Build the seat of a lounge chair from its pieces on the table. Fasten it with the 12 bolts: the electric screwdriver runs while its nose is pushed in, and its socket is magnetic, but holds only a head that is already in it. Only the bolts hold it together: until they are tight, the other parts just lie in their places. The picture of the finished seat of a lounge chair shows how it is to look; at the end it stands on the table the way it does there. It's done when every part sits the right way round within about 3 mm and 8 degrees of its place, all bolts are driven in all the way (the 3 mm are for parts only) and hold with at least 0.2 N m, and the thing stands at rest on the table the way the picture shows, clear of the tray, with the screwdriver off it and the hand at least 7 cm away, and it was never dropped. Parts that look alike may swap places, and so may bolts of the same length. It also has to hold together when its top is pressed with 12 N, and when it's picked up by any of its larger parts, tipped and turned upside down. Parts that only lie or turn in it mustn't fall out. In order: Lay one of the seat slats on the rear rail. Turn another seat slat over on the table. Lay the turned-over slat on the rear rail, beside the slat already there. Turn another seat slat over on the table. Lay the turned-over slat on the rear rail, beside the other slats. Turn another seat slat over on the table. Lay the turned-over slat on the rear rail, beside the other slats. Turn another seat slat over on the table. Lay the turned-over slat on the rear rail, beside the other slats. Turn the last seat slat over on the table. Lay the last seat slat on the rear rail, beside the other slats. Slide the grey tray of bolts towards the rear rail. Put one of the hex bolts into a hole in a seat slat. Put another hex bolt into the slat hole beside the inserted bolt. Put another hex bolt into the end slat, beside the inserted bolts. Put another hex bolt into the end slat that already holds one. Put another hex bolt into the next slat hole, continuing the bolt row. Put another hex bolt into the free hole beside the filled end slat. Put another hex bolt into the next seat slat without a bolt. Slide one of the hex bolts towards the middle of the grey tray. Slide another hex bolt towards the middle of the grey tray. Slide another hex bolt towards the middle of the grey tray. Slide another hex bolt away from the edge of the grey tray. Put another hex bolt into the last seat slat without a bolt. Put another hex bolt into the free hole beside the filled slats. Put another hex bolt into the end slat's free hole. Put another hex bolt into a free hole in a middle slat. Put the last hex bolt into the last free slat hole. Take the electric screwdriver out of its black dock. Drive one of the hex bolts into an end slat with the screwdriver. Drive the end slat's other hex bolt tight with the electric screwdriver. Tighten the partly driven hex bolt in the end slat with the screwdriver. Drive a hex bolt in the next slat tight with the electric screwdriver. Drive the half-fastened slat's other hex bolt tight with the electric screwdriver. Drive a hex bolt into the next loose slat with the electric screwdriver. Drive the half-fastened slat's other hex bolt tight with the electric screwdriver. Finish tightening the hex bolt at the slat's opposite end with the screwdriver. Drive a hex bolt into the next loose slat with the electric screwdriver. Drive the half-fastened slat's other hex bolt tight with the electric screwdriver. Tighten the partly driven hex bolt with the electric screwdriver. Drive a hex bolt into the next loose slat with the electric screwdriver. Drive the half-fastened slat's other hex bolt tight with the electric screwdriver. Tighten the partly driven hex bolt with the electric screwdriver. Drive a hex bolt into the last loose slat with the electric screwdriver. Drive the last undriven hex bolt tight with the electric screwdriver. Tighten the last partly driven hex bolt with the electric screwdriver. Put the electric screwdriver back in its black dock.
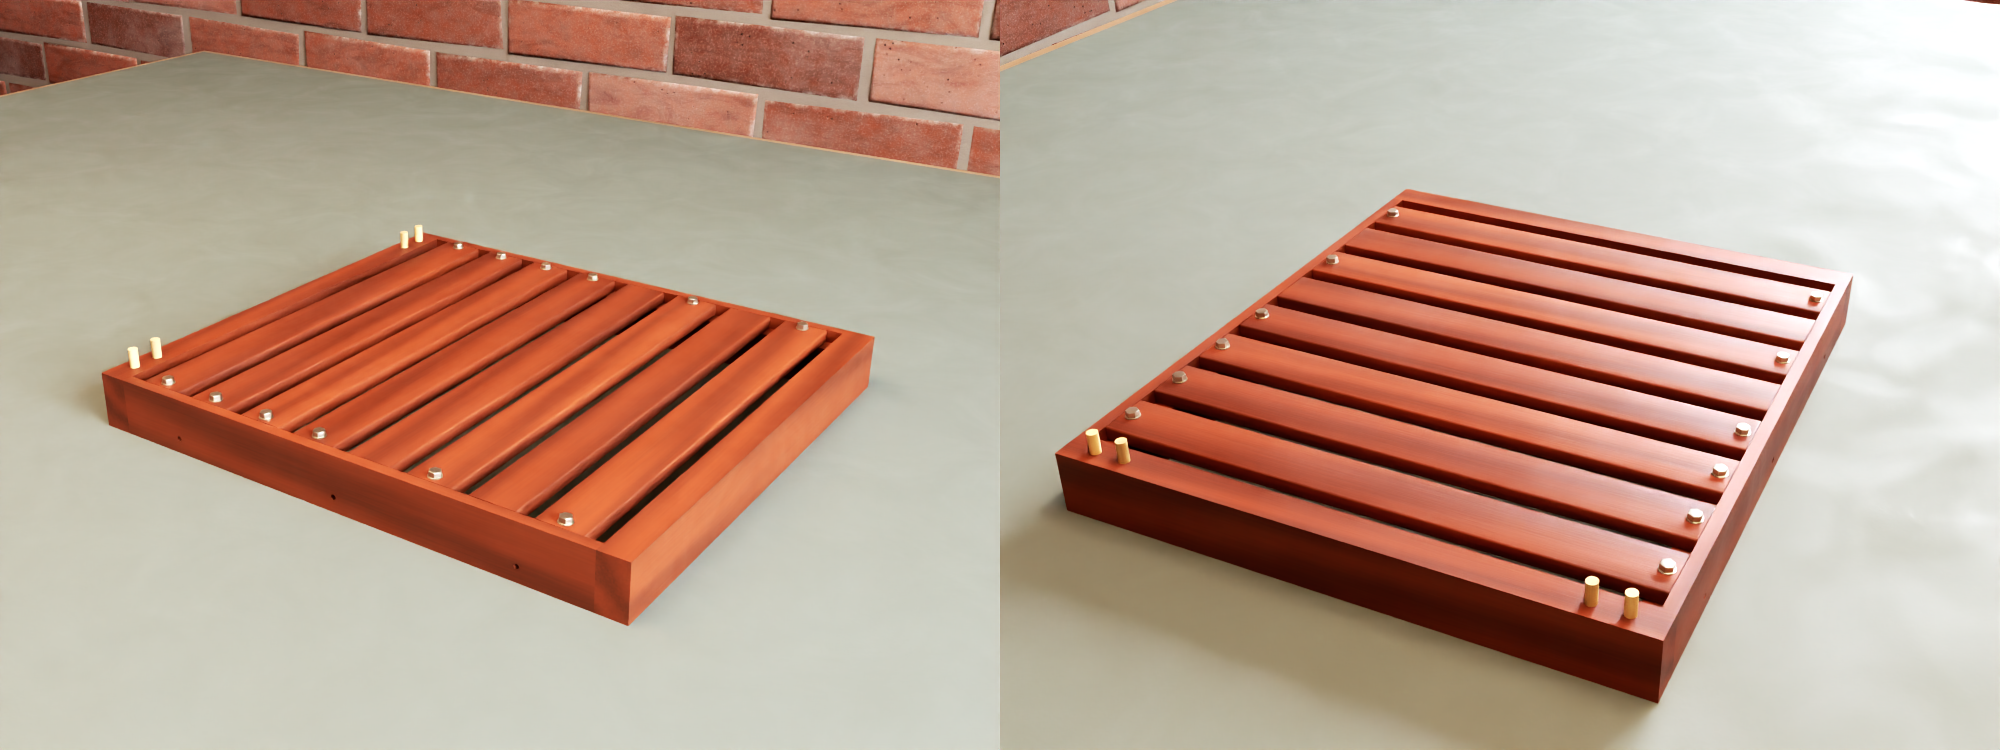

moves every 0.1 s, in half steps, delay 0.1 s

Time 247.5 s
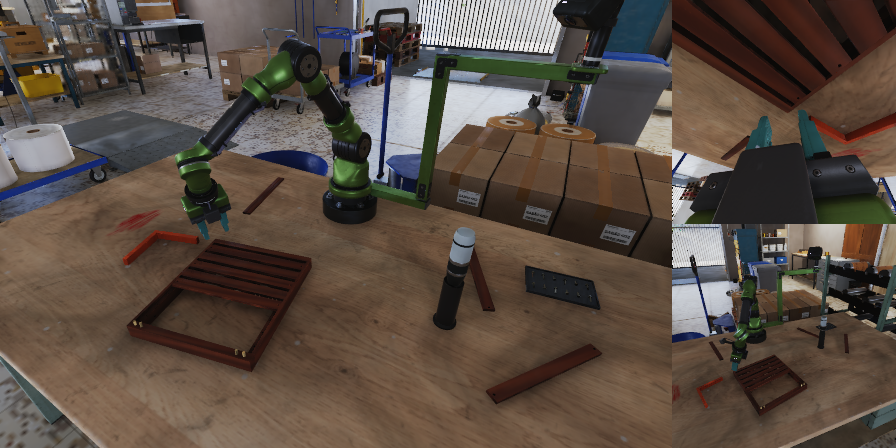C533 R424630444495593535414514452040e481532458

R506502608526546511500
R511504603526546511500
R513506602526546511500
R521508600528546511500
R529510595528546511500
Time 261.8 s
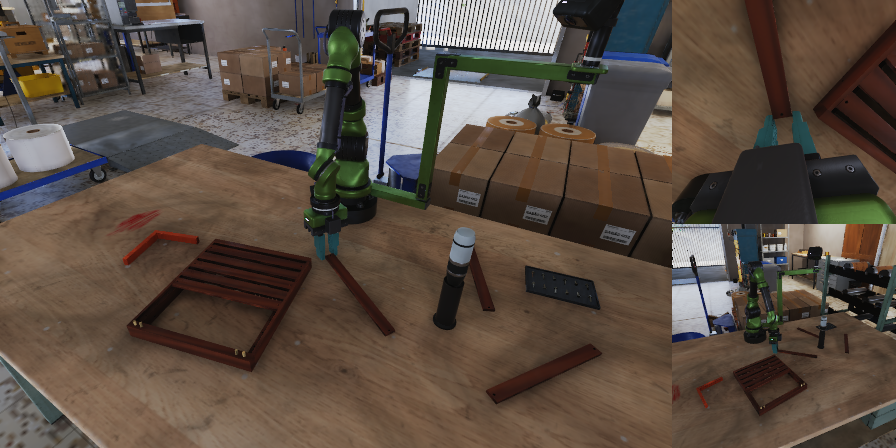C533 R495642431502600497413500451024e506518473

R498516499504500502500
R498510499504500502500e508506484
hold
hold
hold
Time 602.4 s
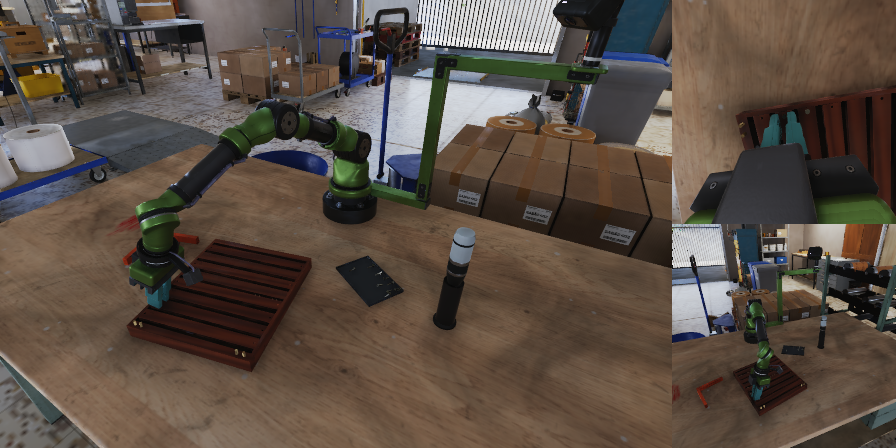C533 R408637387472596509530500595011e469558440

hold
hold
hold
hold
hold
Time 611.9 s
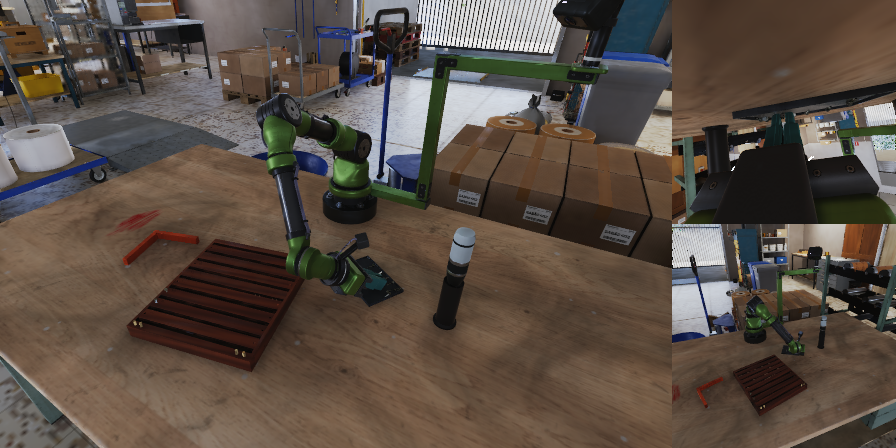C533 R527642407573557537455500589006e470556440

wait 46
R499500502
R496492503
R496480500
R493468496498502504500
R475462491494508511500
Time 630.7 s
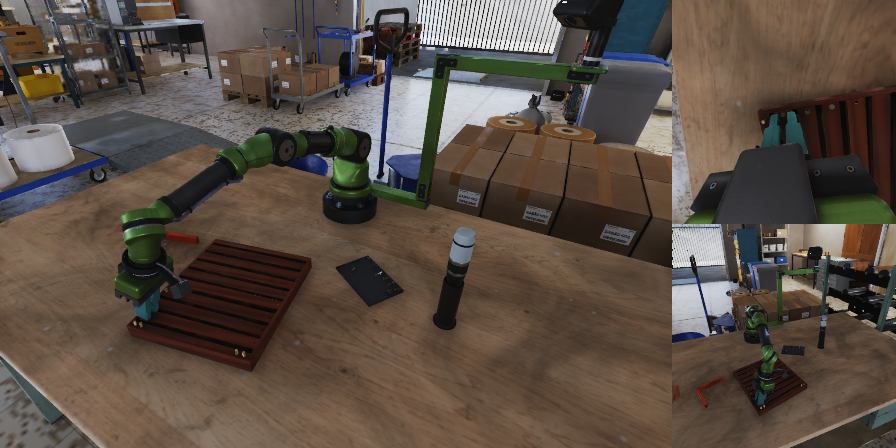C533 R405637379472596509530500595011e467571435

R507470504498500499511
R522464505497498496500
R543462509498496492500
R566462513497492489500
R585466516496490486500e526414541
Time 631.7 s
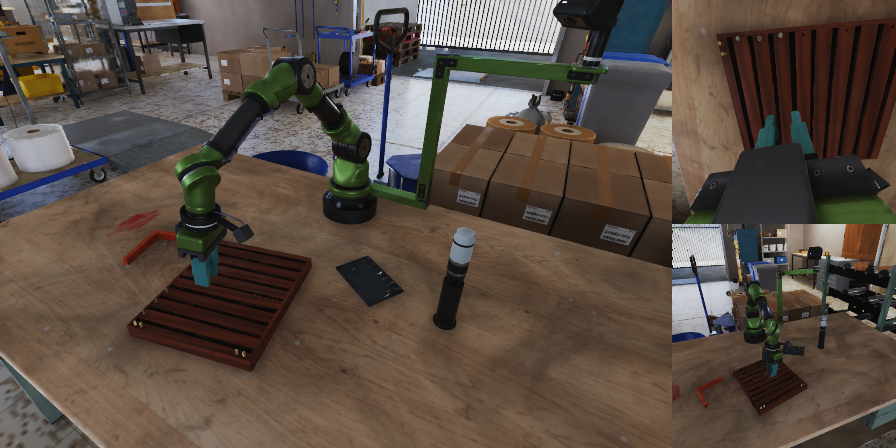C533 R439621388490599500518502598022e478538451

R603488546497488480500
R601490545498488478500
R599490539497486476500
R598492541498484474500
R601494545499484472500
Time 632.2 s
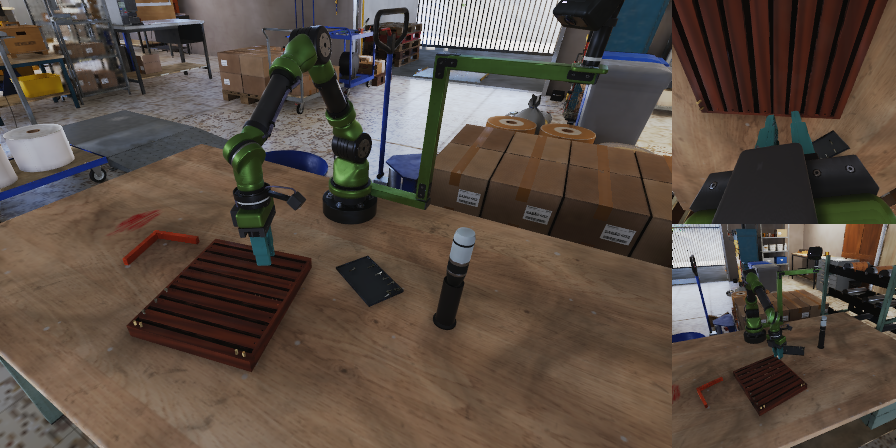C533 R467618400510599496506504600022e486525464

R601494545501484469500
R598496541502480467500
R597502538504478463500
R597510538506476460500e482506500
R600522529508474459500
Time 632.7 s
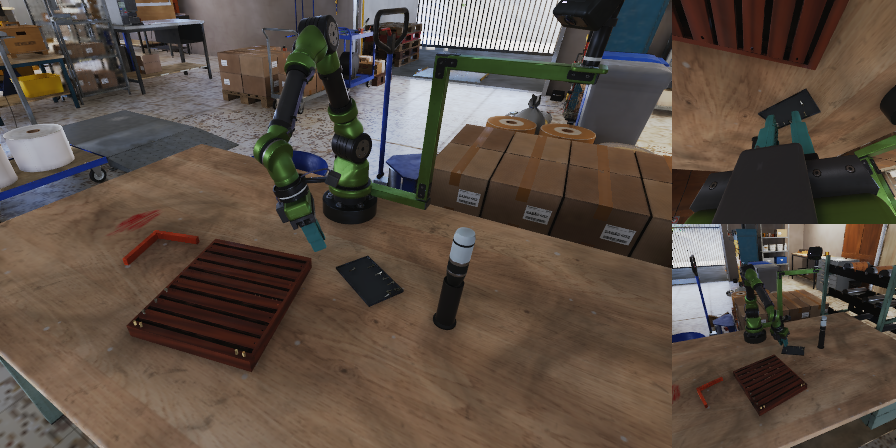C533 R494618411540592502488503599022e491521472

R601532515511474458500
R599540505514474457500
R595544496515474460500
R583546490513478466500
R565544489512482473500
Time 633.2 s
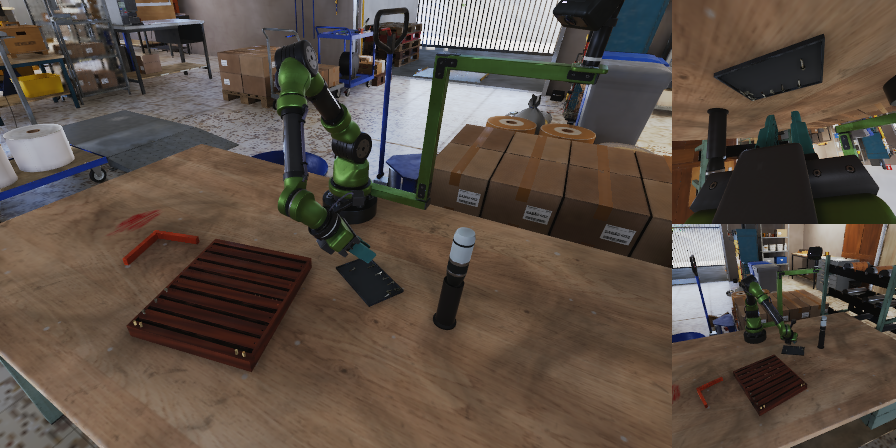C533 R522628414568569525464501593022e479532457

R545534492509488480500
R530522495504492488500
R515512497503496495500
hold
hold
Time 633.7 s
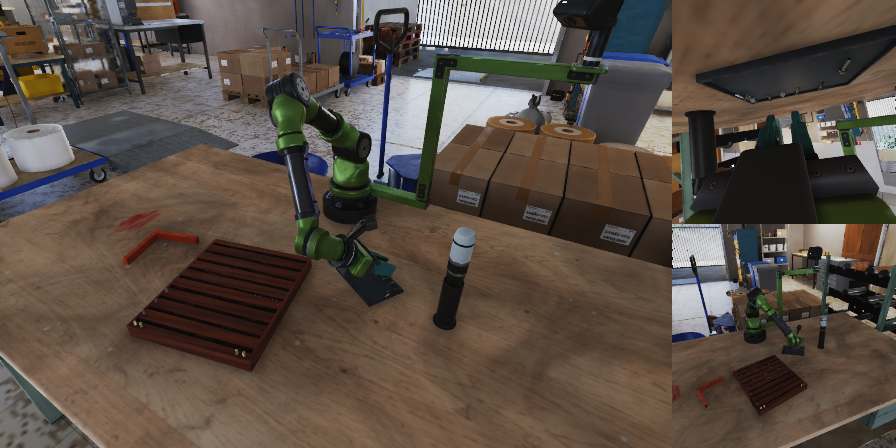C533 R531635413574557536456500590022e475546444

hold
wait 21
R500500500500500500488
R501504498
R501508498
R500512500
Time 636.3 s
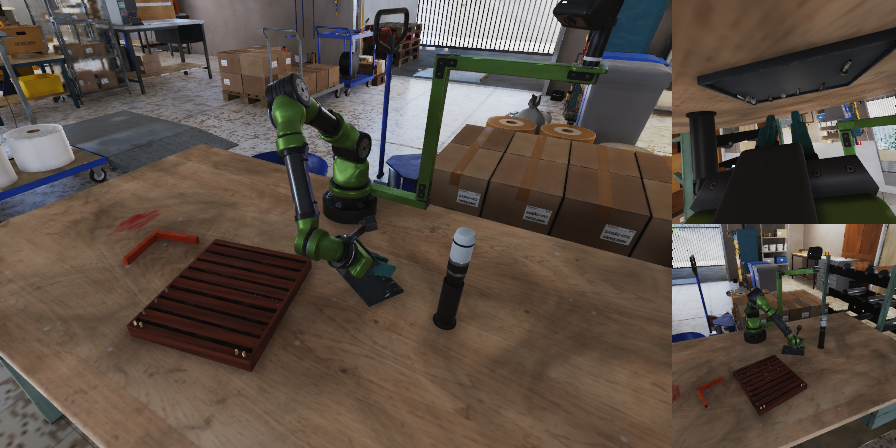C533 R531636412574557536456500590019e475547444

R499514502
R500516504
R500518504
R500516504
R499512502
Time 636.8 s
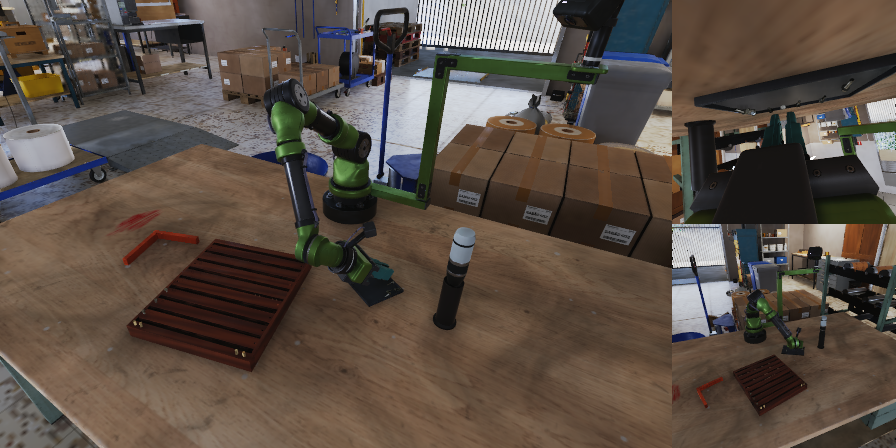C533 R531640413574557536456500590010e474549442

R499510502
R499510502
R500508500
hold
R498504499
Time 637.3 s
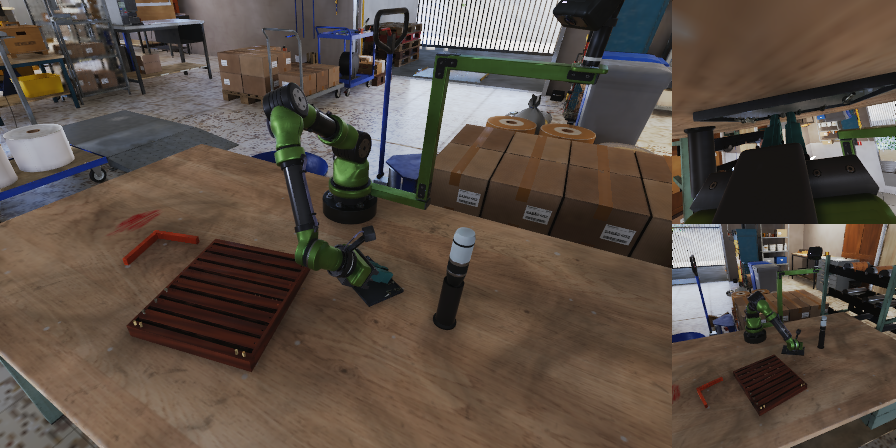C533 R531642413574557536456500590010e474551441

R498504499499498502490
hold
R499504502500500500500
hold
hold
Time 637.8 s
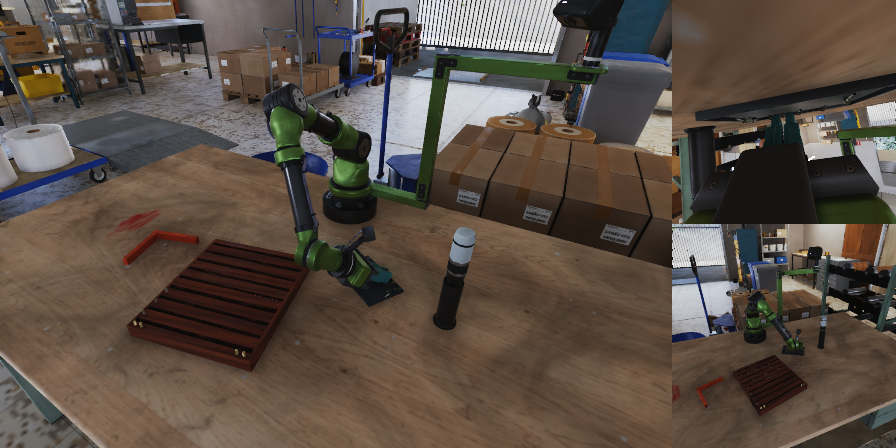C533 R531642413574557536456500590006e474551441

hold
hold
hold
hold
R500504500499500502500
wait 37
R499502502
R499496502e495498504
R500488500
R501476498499500502500
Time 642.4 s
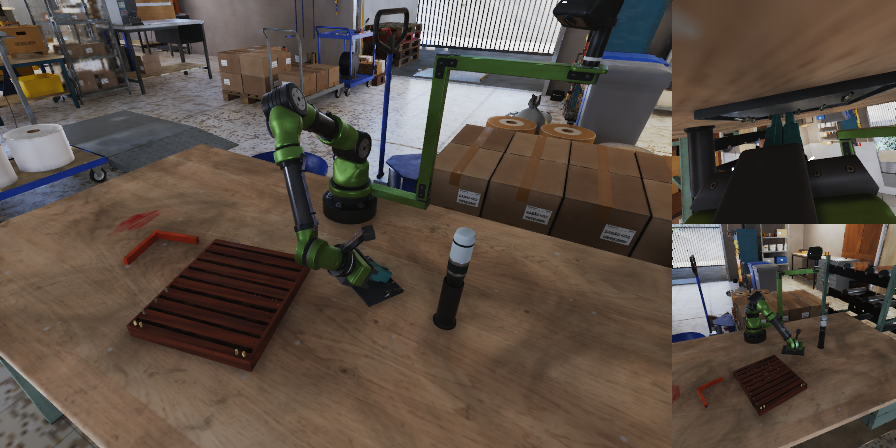C533 R531642413574557536456500590006e473551442

R495466493499502506500
R485458476498506512500
R475458457497512523500
R460460440496516534500
R447464429494520540500
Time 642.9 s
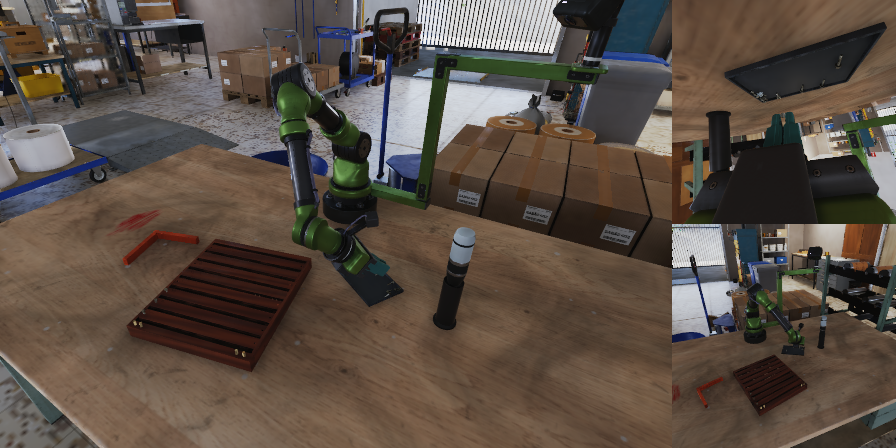C533 R526632406567568530462496593006e478542446

R438470421493522544500
R430478419492524548500
R423486423494526549500
R419492427494526549500
R414498431496524550500
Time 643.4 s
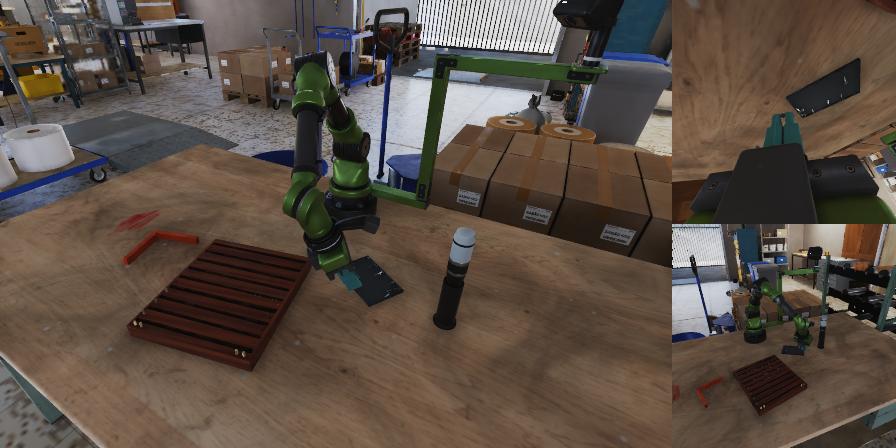C533 R507625385536592513487491599006e489536447

R410502439497524548500
R406504443497524548500
R402508445498524546500
R401514447499524545500
R406520455500522543500
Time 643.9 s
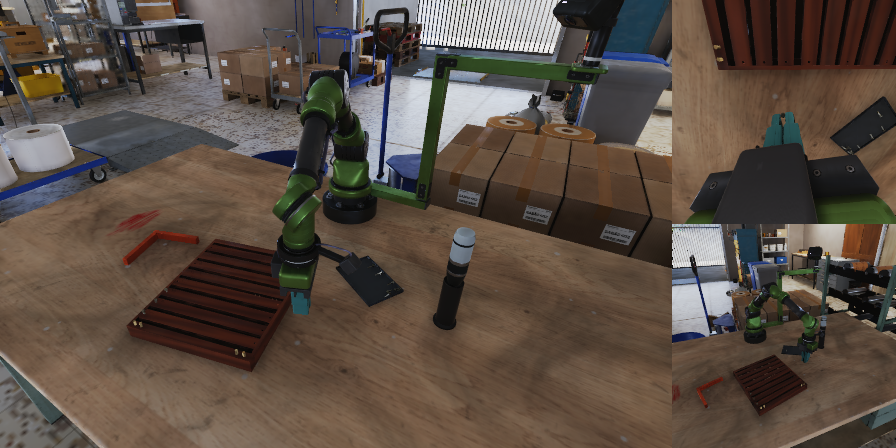C533 R482625368494600508515493599006e497542438

R420522464500518538500
R437520473500514530500
R457516484500510518500
R474510493499504511500
hold
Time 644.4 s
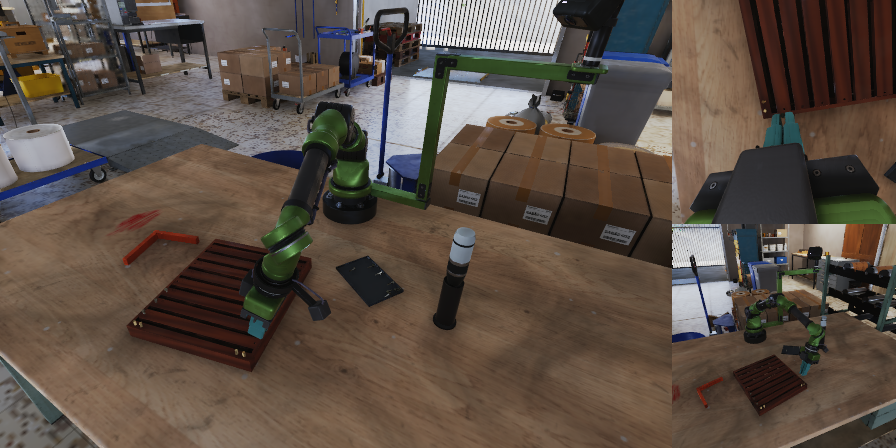C533 R464629360469594510530500595006e499555428

R497502501
hold
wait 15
R500502500
R502508501
R502516501e494506499
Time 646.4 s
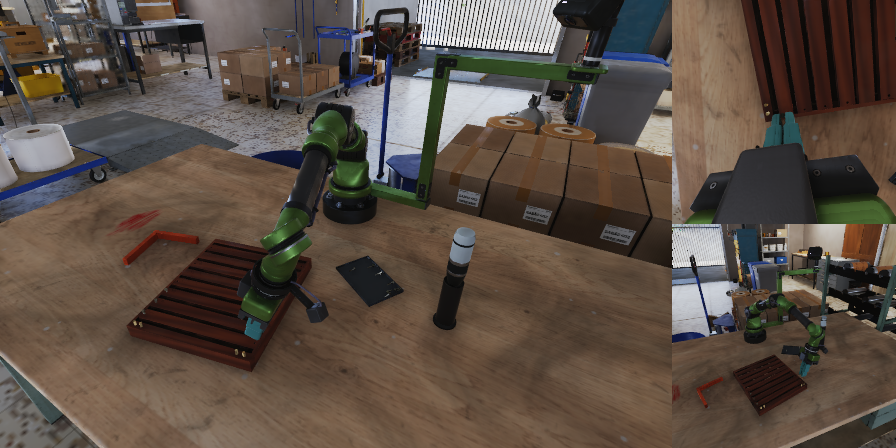C533 R464630360468594510530500595006e499556428

R502522501
R502526501
R502520501500502500500
R502512501
R500506500
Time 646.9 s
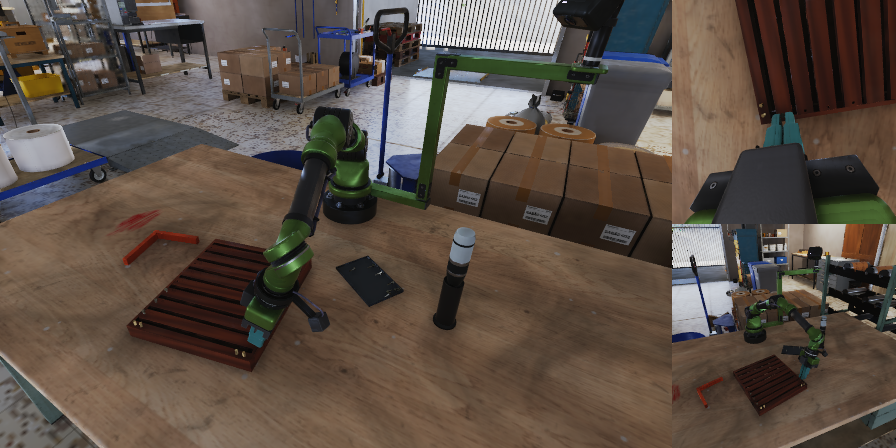C533 R464635361468594510530500595006e499557427

R502504501
R500504500
hold
R500502500
hold
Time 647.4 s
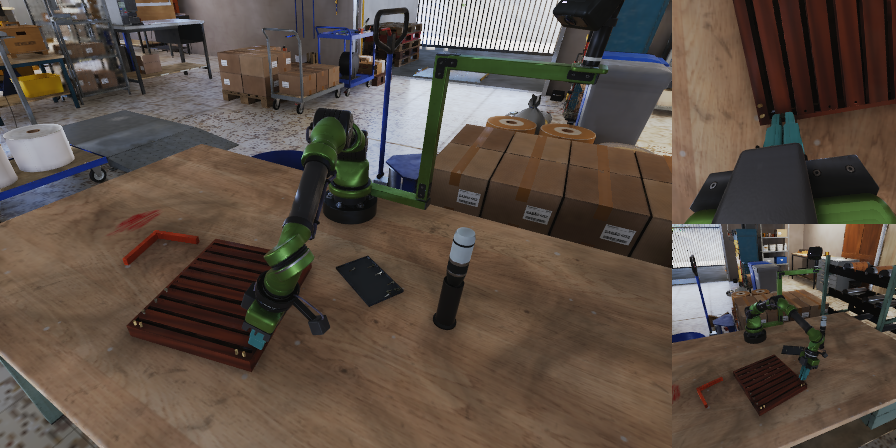C533 R464636361468594510531500595006e499558427

R502500501
hold
R500502500
hold
R500502500
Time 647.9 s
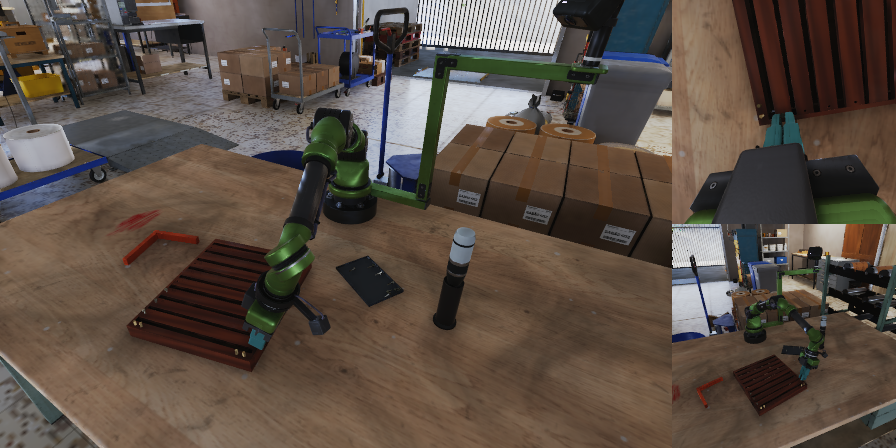C533 R464637361468594510531500595006e499558427

R501502498
hold
hold
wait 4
R502500501500500500515
R502500501500500500505
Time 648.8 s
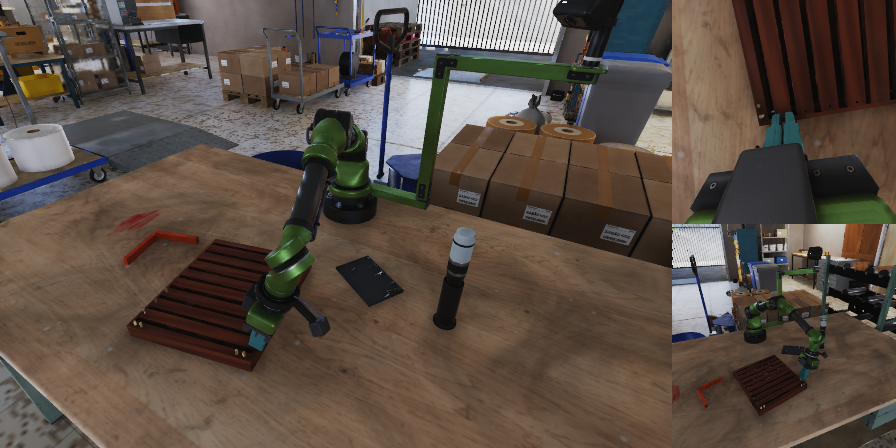C533 R464637361467594510531500595006e499558427

hold
hold
R498500499
hold
hold
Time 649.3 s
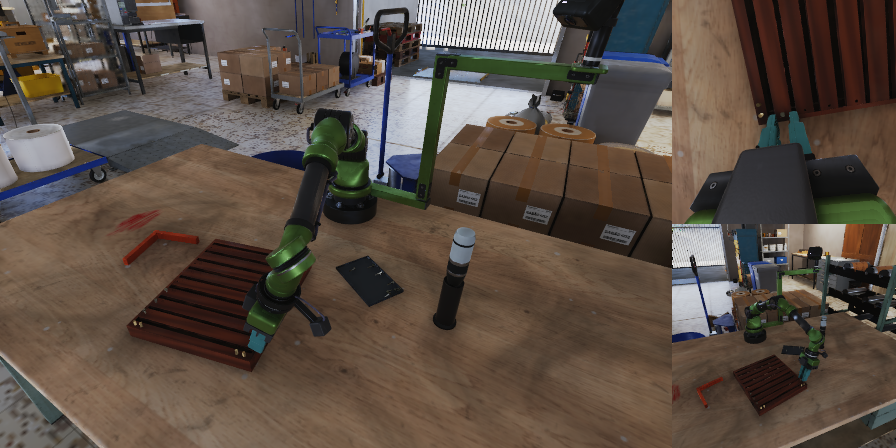C533 R465637361467594510531500595011e499558427

hold
hold
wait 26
R500496500
R501490498
R502476501500496500500
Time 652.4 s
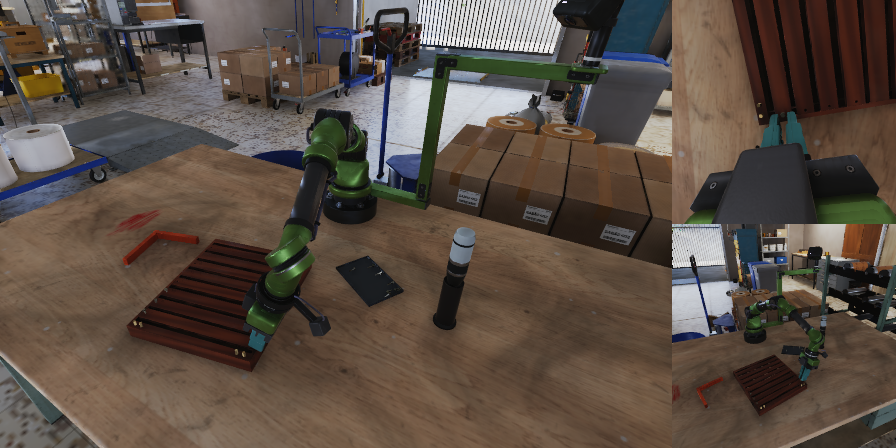C533 R464637361467594510531500595011e499558427

R503466504502492501511
R509454509506484501500
R514444516508474502500
R523442521512462504500
R530444525516450504500
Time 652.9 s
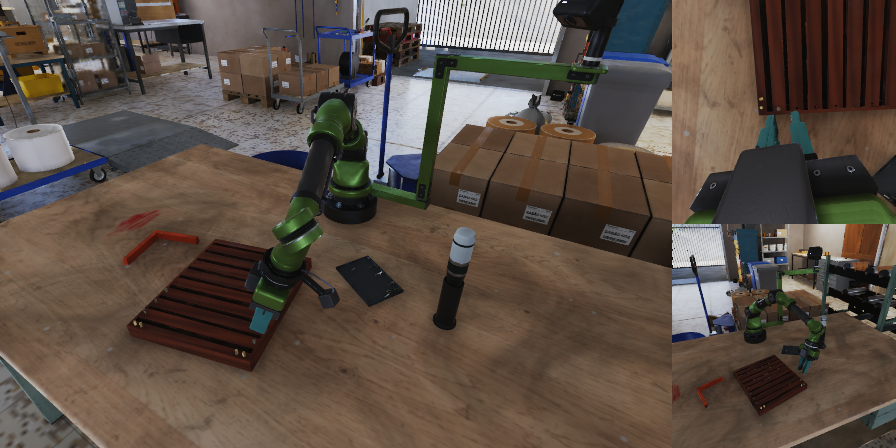C533 R467625363464593509515496599022e501551430

R532450529518446505500
R534454530518444505500
R535460528520444506500
R533466527521446507500
R533472527521446507500
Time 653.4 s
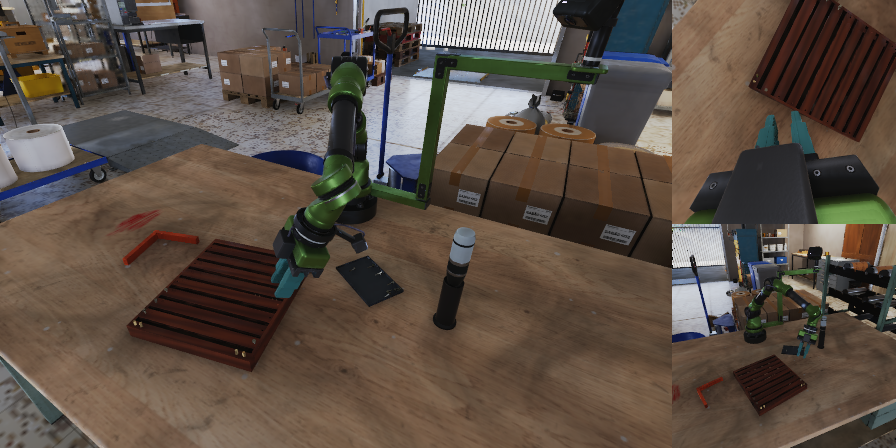C533 R476612371456590503463479591022e507536441

R531476528521446507500
R531480528522446510500
R530482529524446510500
R526484532526446511500
R525486534526448511500
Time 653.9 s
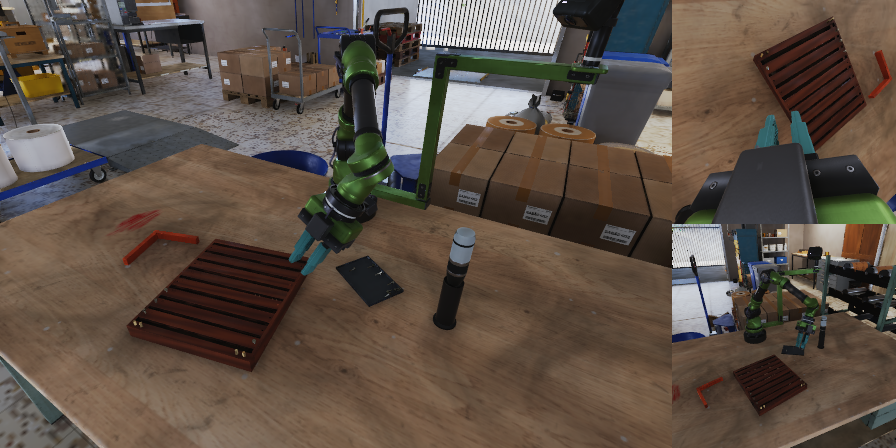C533 R485606379448585497427458553022e511528452

R530490534526448511500
R530494534526448511500
R527498535527450512500
R525502534529450513500
R523504533528450515500
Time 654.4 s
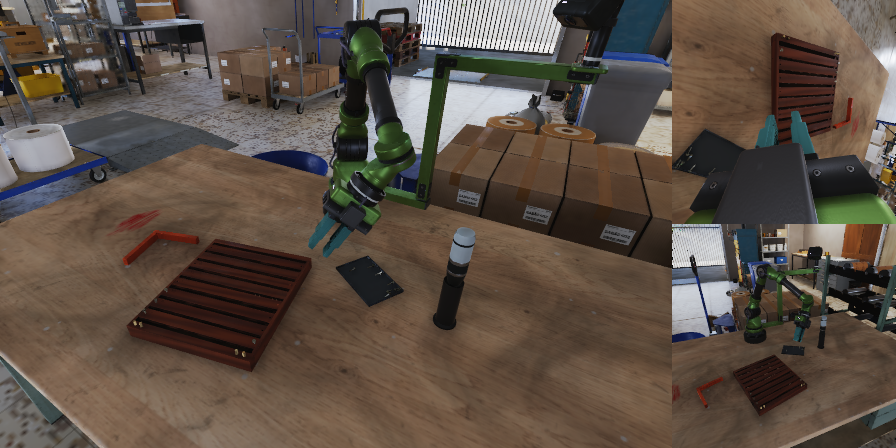C533 R492604389441580490419441500022e514522462

R523506533528452515500
R523512533530452516500
R521516534529452518500
R521518534529452518500
R521520536531454519500
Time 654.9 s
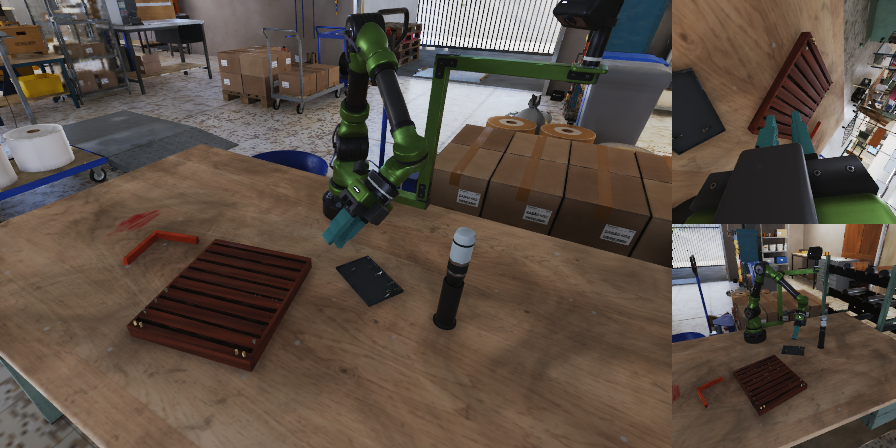C533 R498607398436574482442437448022e516519468

R520524538533456520500
R520528535533454520500
R518530534532454521500
R518532534533456522500
R517538536533458522500
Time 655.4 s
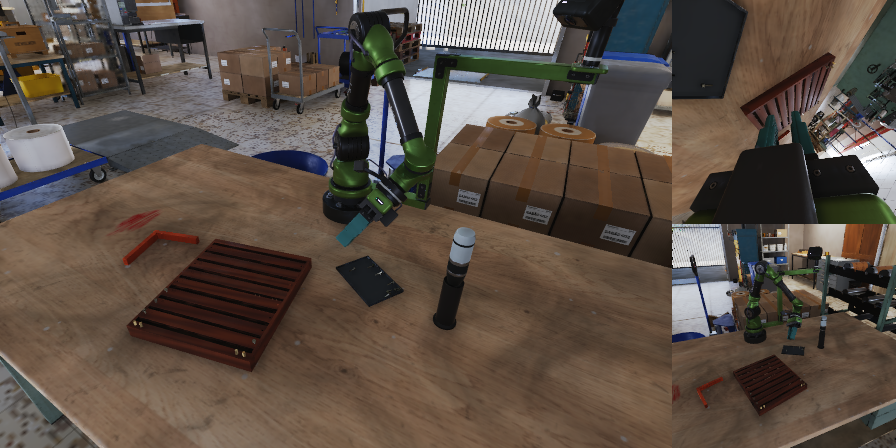C533 R504614408431568474486452413022e518519471

R514542537532458524500
R514552537534458525500
R516560538534460525500e525526450
R515558535531464523500
R514550528525470520500
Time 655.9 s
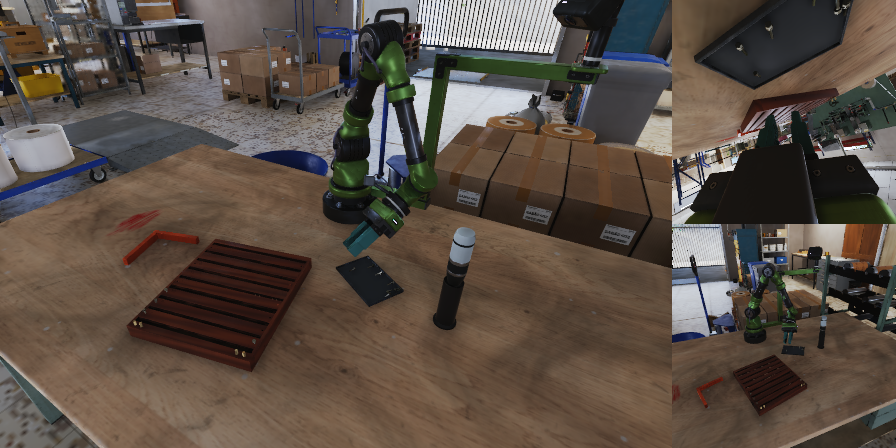C533 R508628418428560466531484406022e524523462

R510538519518478514500
R504524514511486508500
R501512507507494504500
hold
hold
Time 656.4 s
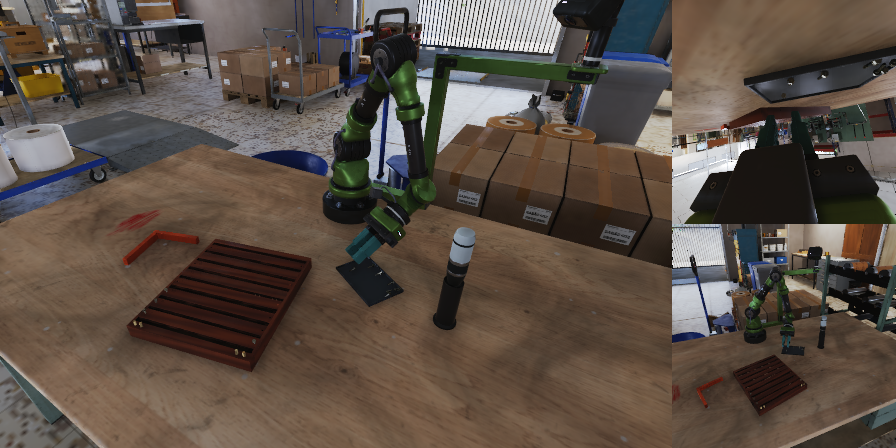C533 R510636422427557463546500411022e530529454

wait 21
R500500500500500500489
R499502497
R500506496
R500512496
R502516496
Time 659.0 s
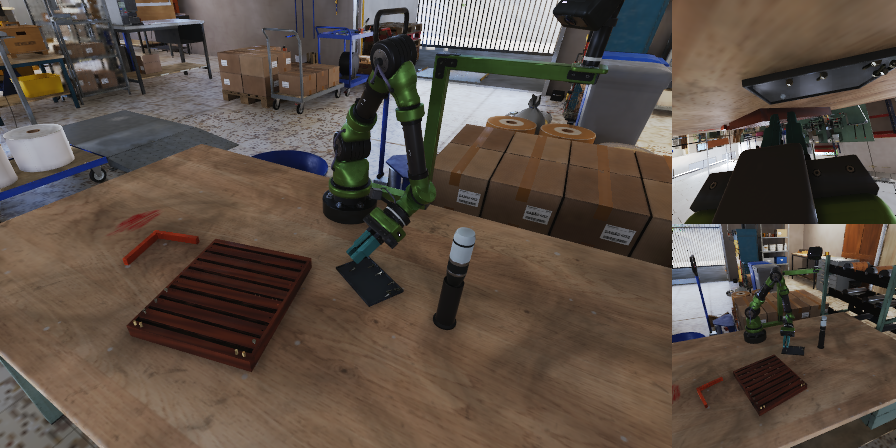C533 R510636422427558463546500411011e530529453

R504518497
R503516499
R501514498
R501512498
R500510500
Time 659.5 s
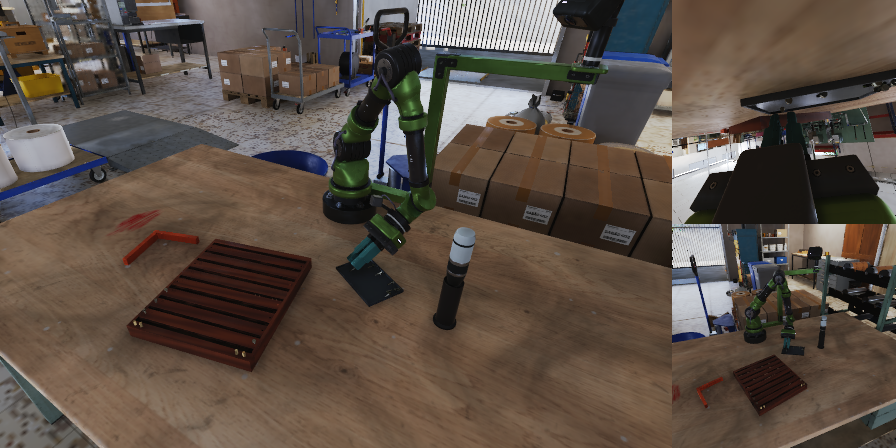C533 R510641421427557463546500411011e532533449

R500508500
R500506500
R499504502
hold
R500504500
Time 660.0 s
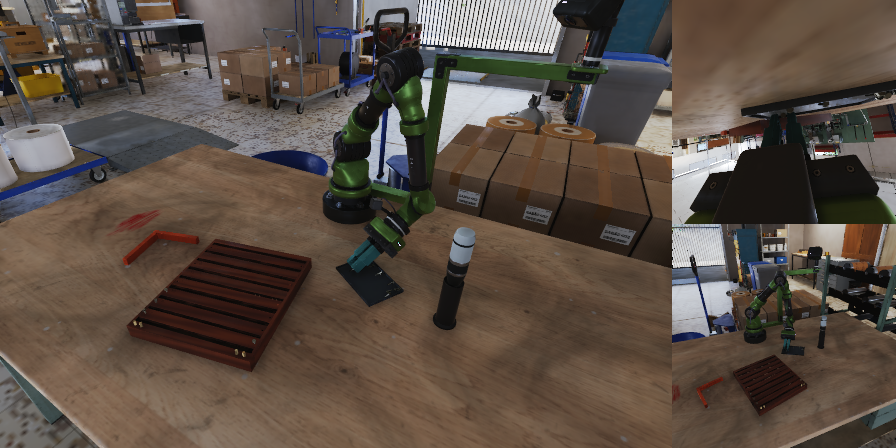C533 R510642421427557463546500411011e533534448

R500504500500500500489
hold
hold
hold
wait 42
R500500500
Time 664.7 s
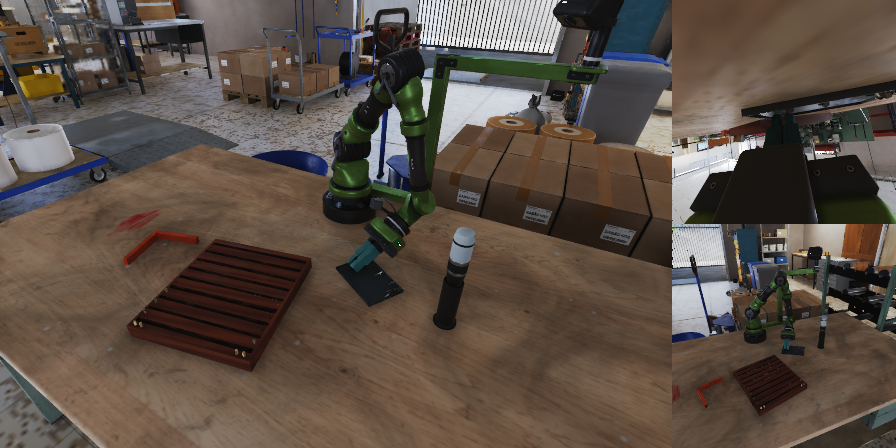C533 R510642421427557463545500411006e533534448

R499496502
R496484503501500498500
R496474503499502497500
R488466501498508492500
R474462498495516484500
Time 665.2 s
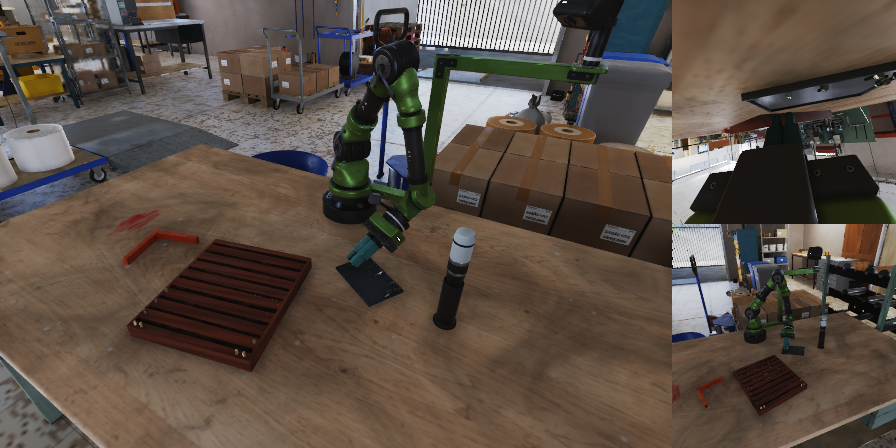C533 R510638422428559463544499410006e531531451

R462462495494526474500
R450464496490534468500
R439470495489538462500
R433476494487540461500
R429480489485542460500
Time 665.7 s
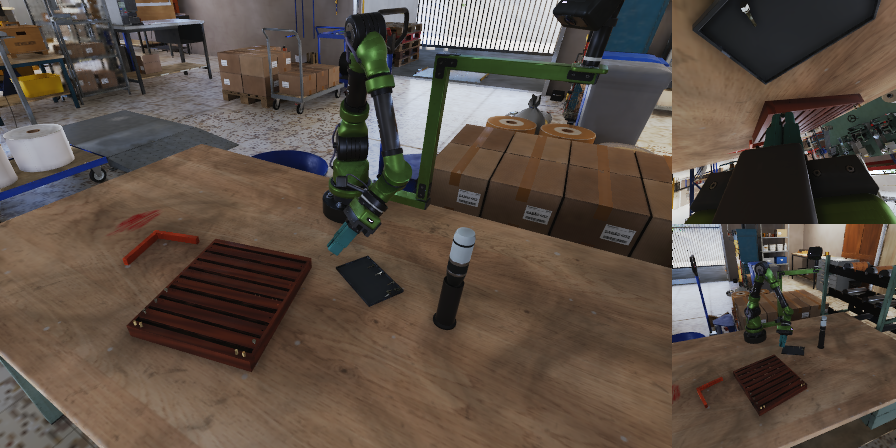C533 R496629420439576477513482403006e516519468

R427484484484544462500
R426484481486544463500
R424486480486544463500
R419492477483544464500
R413498476484544466500
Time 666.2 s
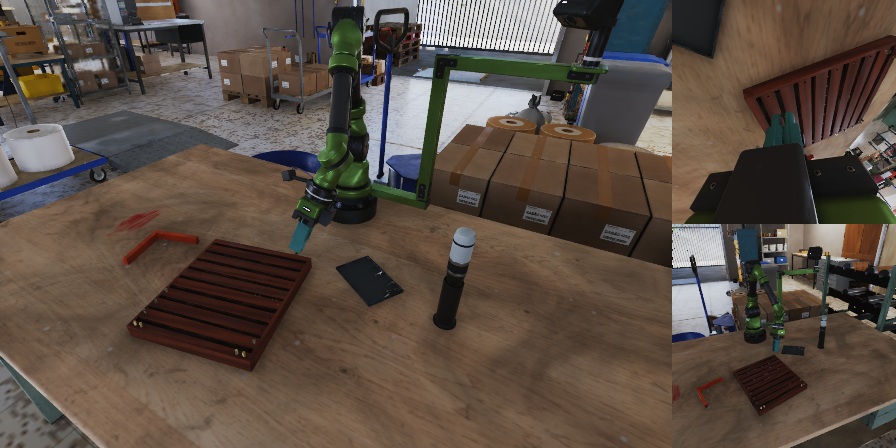C533 R475625415463592486464472411006e507516478

R410500477486544467500
R413500476485542469500
R409502479484540471500
R404502480486536472500
R401506481486534475500
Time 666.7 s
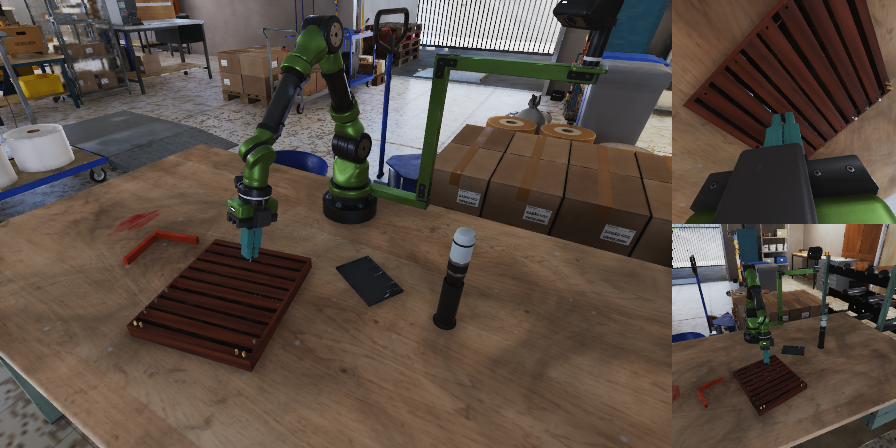C533 R449625409487598482425478438006e493520472

R402510484488534476500
R402512488487534477500
R403512491487532477500
R411512493488528480500
R421512494489524483500
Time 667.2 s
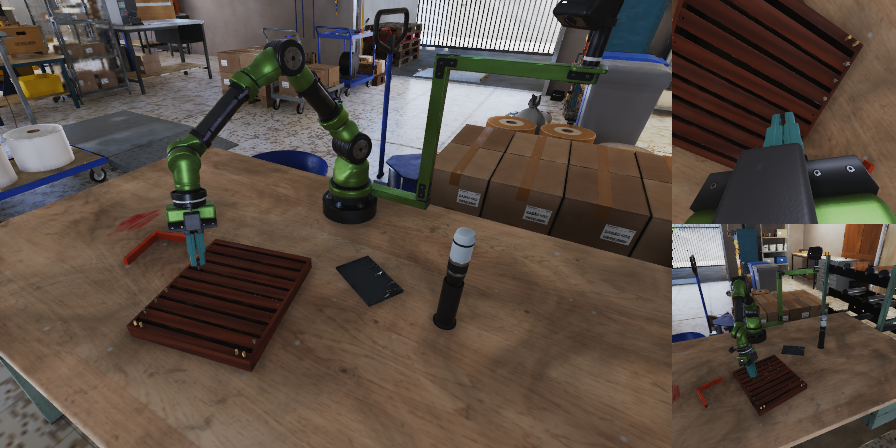C533 R422627406503596473406493467006e471532468

R441508496492518489500
R462506498495512493500
R481504501497506496500
hold
hold
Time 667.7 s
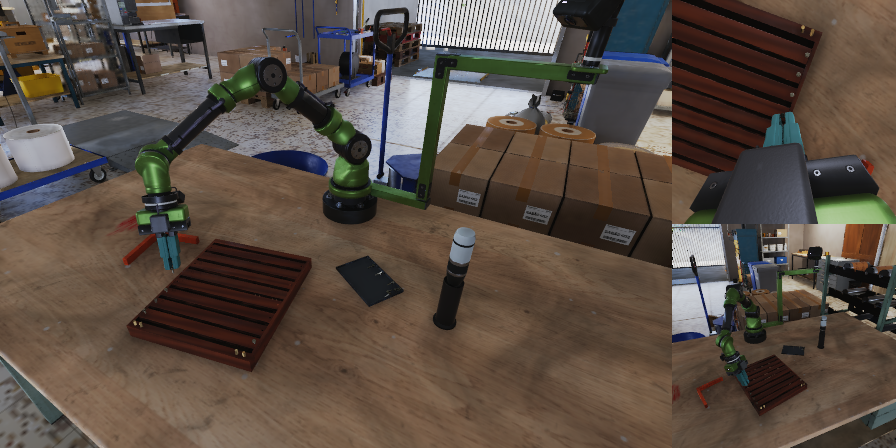C533 R410629405507594467402500479006e461541467

hold
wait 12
R503498499500502500500
R511492497499506497500
R521482491498512495500
R534468482498520492500
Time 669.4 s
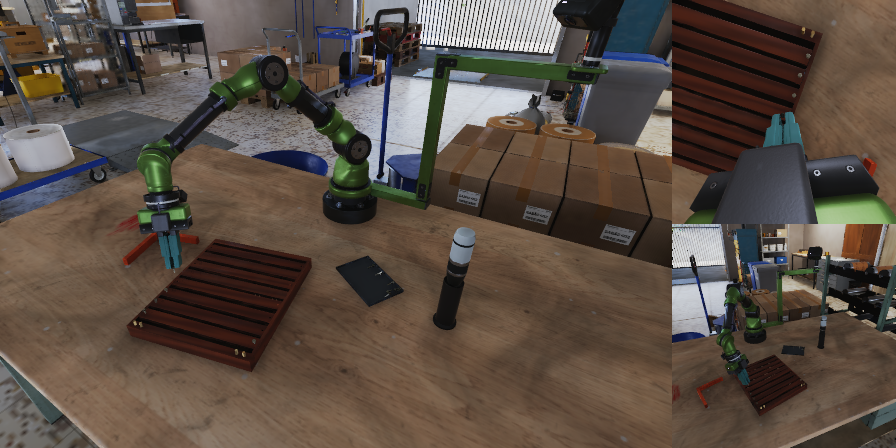C533 R412628405507594466402501482006e462540468

R546456473498530487500
R560448469495538484500
R570446467494544481500
R578450469494546477500
R584456470494548474500
